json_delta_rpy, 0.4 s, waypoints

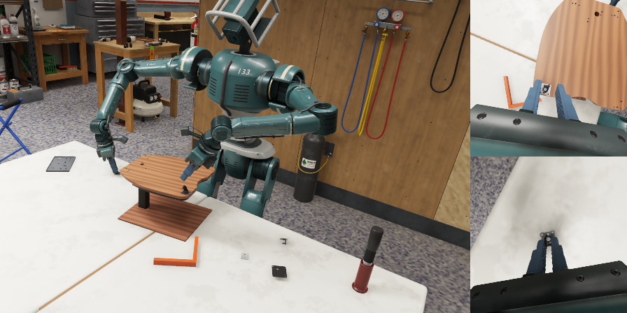R 308 -436 23, -19 18 -97, 70 72 0, 11. L 483 92 251, 9 -50 -86, -98 -18 0, 26. Base. Camera 1336 731 808, -80 -44 -41, -52 85 10

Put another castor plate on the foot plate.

{"right": {"position": {"x": -0.1, "y": 0.2, "z": 38.2}, "grip": 0.00}, "left": {"position": {"x": -0.6, "y": 0.9, "z": 0.0}, "rotation": {"roll": 0.1, "pitch": 0.2, "yaw": 0.2}}}
